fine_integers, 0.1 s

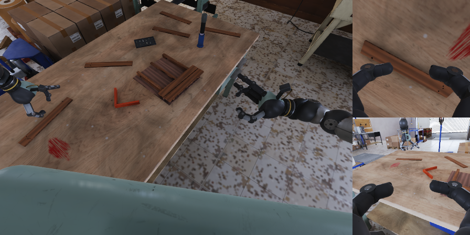R 471 -150 271, 2 100 0, 100 -2 0, 48, tips 0 -33 129, 23 103 129, 0 32 130, -23 103 129. L 445 640 126, 9 -10 -99, -99 -14 -7, 48, tips 0 33 128, 23 -103 129, 0 -32 130, -23 -103 129. Base. Camera 121 10 704, 51 7 -86, 14 -99 0
47094,-14986,27122,-12231,-12001,-12241,4789,0,-3336,12902,2303,10273,12883,0,3222,13049,-2303,10251,12901,44492,63977,12581,23458,-20507,2108,4779,0,3341,12847,2303,-10255,12929,0,-3208,13029,-2303,-10297,12865,0,0,0

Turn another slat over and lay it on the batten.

47077,-14987,27071,-12225,-11992,-12244,4829,0,-3362,12905,2303,10277,12878,0,3224,13047,-2303,10197,12963,43967,66995,11507,27123,-15449,1217,4789,0,3356,12851,2303,-10188,12992,0,-3278,13037,-2303,-10236,12900,17,-7,-5
